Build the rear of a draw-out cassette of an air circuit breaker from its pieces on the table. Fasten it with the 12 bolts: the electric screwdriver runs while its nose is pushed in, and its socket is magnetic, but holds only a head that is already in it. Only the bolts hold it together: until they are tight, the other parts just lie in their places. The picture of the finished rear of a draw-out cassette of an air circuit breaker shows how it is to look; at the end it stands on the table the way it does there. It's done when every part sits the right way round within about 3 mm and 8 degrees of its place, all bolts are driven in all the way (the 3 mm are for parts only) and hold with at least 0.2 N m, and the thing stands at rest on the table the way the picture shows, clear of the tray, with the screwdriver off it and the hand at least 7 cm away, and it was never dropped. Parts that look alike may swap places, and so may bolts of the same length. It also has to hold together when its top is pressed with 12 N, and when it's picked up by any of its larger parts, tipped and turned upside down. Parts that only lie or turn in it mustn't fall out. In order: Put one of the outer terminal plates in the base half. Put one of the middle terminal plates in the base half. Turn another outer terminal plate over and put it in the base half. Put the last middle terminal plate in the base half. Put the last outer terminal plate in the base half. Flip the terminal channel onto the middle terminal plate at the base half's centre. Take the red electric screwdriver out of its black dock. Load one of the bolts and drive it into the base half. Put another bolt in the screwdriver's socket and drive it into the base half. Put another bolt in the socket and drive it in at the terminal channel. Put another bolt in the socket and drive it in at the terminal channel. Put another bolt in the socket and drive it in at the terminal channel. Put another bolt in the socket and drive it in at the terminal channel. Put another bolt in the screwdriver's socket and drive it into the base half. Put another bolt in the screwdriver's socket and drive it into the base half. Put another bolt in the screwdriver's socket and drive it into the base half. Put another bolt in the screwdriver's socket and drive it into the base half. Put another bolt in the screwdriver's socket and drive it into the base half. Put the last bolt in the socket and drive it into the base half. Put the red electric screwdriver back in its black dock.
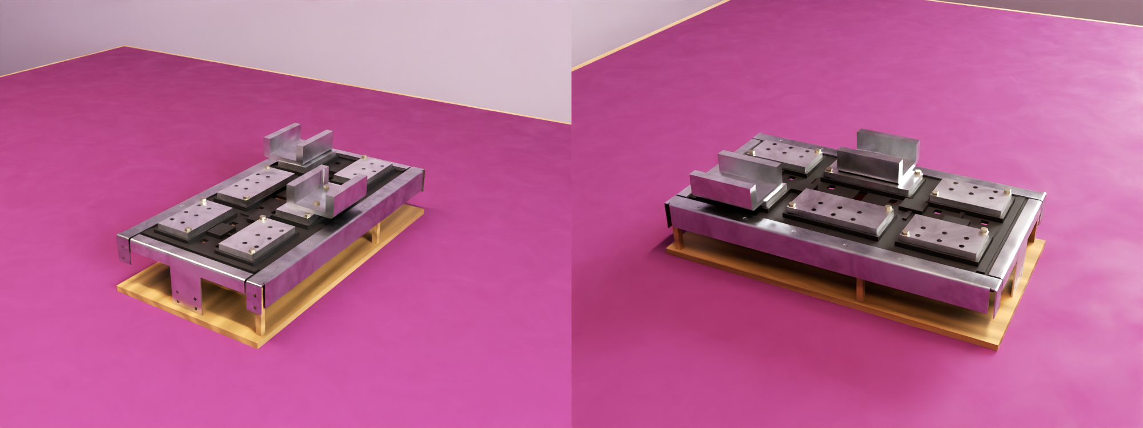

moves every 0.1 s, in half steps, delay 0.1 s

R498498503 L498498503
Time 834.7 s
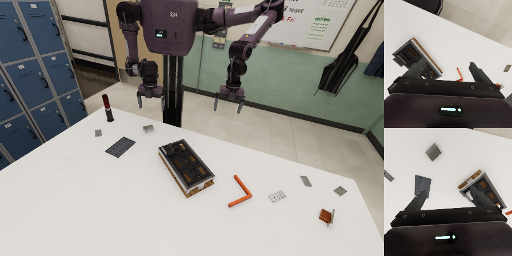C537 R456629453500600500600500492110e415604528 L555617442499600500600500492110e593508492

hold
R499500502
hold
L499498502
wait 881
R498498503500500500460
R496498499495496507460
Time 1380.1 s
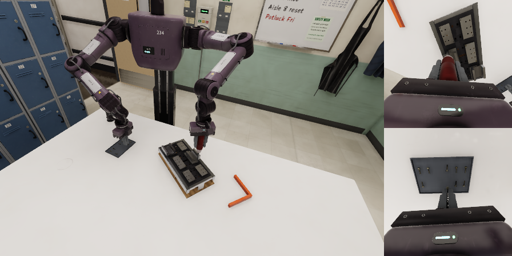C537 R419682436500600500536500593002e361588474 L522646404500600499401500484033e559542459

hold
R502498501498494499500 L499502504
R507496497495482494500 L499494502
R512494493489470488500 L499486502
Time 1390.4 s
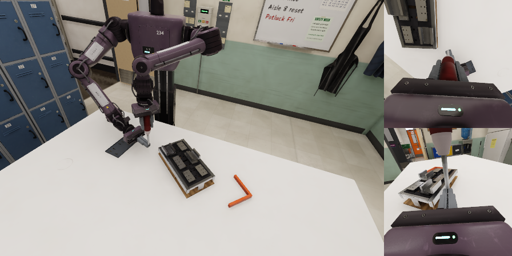C537 R457664416581516444443500418002e359595481 L457634417500600500417500444033e521538443

L503498502500450500500
L502498504500464500500
L502498504500480500500
L502498504500492500500
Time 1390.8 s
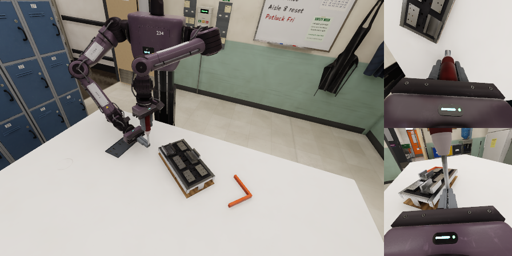C537 R457664416581516444443500418002e359595481 L457634417500600500444500417033e521537443

hold
hold
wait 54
R502498501500500500514
R502498501500500500507
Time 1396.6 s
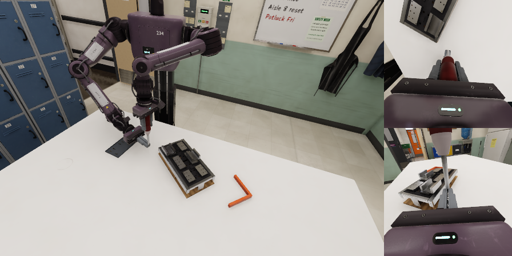C537 R457664416581516444443500418002e359595481 L457634417500600500447500415033e521538443

L501498503501500498500
hold
hold
hold
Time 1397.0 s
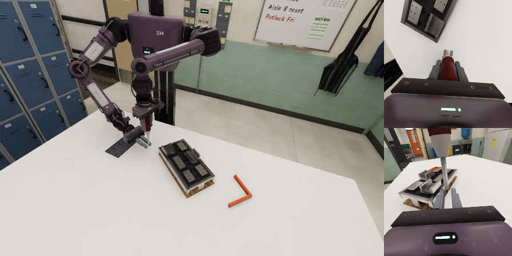C537 R457664416581516444443500418012e359595481 L457634417501600500447501415033e521538443

hold
R489498509
R475496519500502500503 L503496502
R458502527507500512500 L509488501500504500500
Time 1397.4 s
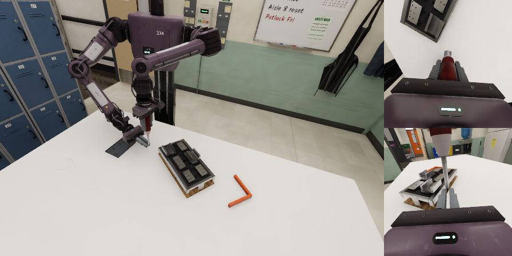C537 R456664417581517444443500418007e358594481 L457634417500600500447500415033e521538443

R446510533515498525500 L518478502500508500500
R437522535523498540500 L538480504500518500500
R432534536532498556500 L560488505500530500500
R427536535536498561500 L579494501499538502500e558482518
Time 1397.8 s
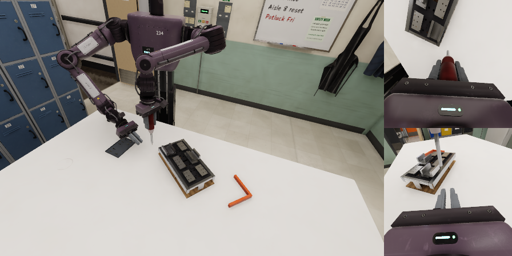C537 R442668425574543449444499417011e347584483 L463631417501600500438501421033e525536444

R425534539538496562500e481434489 L589496500500544500500
R422534539539496563500 L594496501500548500500
R417532540539496563500 L594496501500548500500
R419528537537494559500 L592496500500546500500
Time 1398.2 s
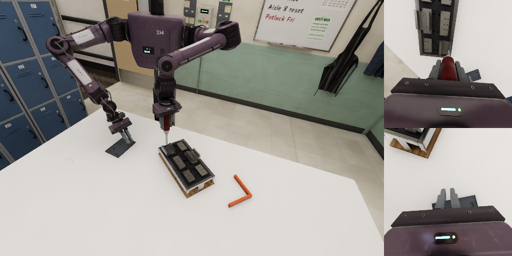C537 R425675433545584469447497415011e342569481 L483631416500600500415500447033e540532450

R424524533535494555500 L589496500500546500500
R436518529531496548500 L578502503501540498500e540492530
R450512524523498537500 L564508502501532498500
R464508517516500526500 L538520502500520500500
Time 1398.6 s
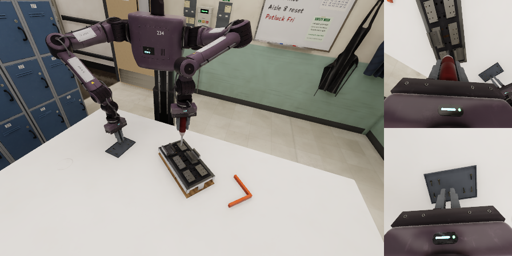C537 R411680439514599490451498413011e349563472 L500631416500600500403500474033e553530457

R478506511512500518500 L516530501498510499500
R488504507 L503530502e500526490
R495500504502500504500 L498520503
L498508503
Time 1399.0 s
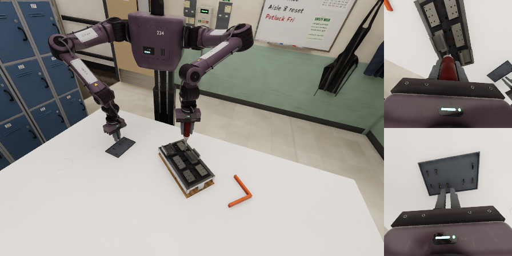C537 R405681442500600499451499413011e354563467 L505638416501600500401501484033e556534458

hold
hold
hold
hold
hold
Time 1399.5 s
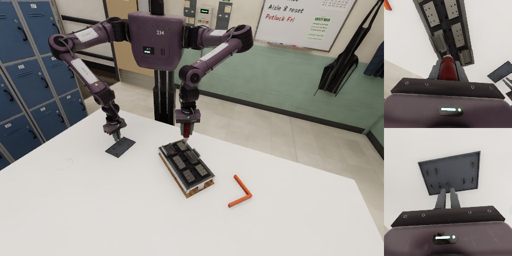C537 R405681442499600500451499413011e355563467 L505639416501600500401501484033e556535458

hold
hold
hold
hold
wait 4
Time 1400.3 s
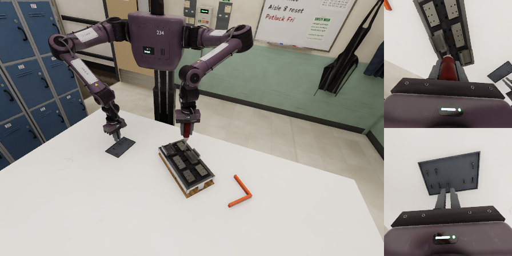C537 R406681442499600500451499413011e355563467 L505639416501600500401501484033e556535458

hold
hold
hold
hold
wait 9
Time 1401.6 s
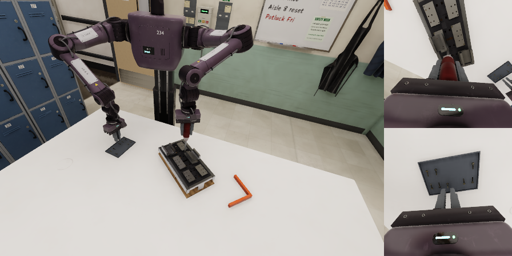C537 R405681442499600500451499413011e355563467 L505639416501600500401501484033e556535458

hold
hold
hold
hold
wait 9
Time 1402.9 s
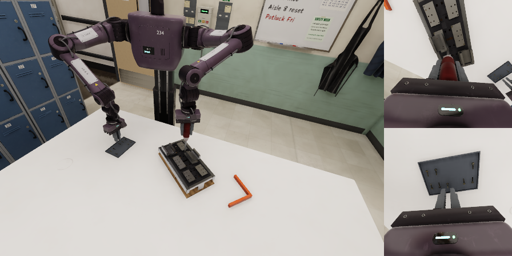C537 R405681442499600500451499413011e355563467 L505639416501600500401501484033e556535458

hold
hold
hold
hold
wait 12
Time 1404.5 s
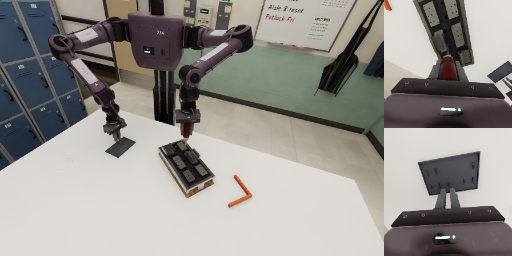C537 R405681442499600500451499413011e355563467 L505639416501600500401501484033e556535458

hold
hold
hold
hold
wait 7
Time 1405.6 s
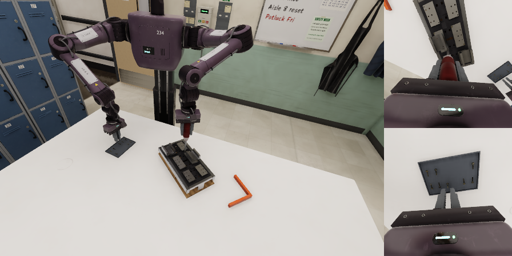C537 R405681442499600500451499413011e355563467 L505639416501600500401501484033e556535458

hold
hold
hold
hold
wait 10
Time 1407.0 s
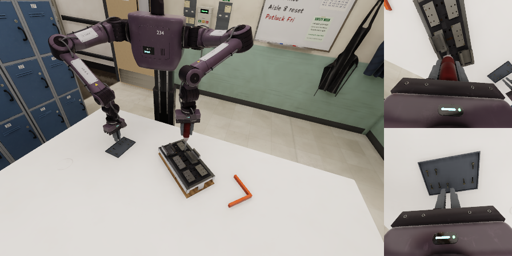C537 R405681442499600500451499413011e355563467 L505639416501600500401501484033e556535458

hold
hold
hold
hold
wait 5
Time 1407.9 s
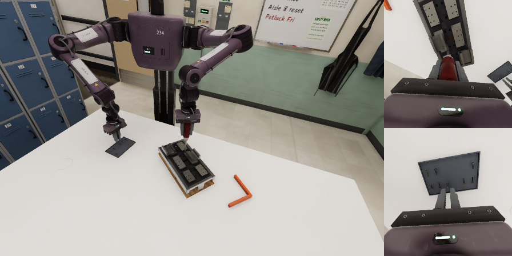C537 R405681442499600500451499413011e355563467 L505639416501600500401501484033e556535458

hold
hold
hold
hold
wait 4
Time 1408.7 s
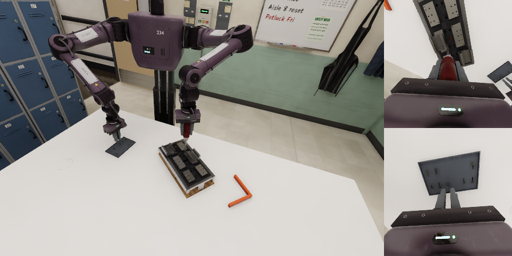C537 R405681442499600500451499413011e355563467 L505639416501600500401501484033e556535458

hold
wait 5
R499504502 L501498503
R499514502 L499500502
R498522503 L499504502
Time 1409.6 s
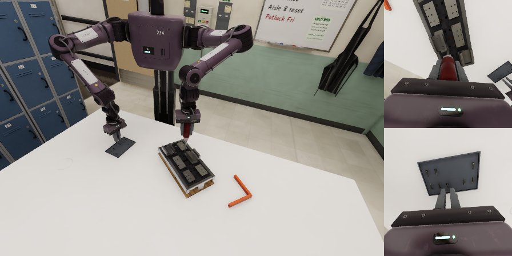C537 R405682442499600500451499413011e355563467 L505639416501600500401501484033e556535458

R498522503 L498506503
R501518503 L501506503
R501512503 L501506503
R501508503 L501504503
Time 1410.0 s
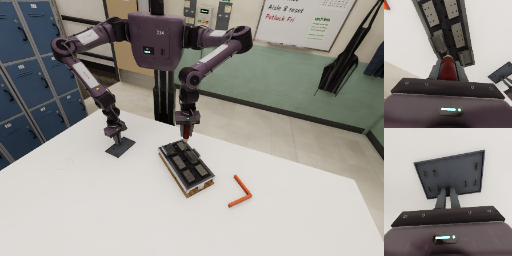C537 R405687442499600500451500413011e356566467 L505641416501600500401501484033e555536458

R499506502 L501502503
R499504502500500500490 L499500502
L498500503
hold
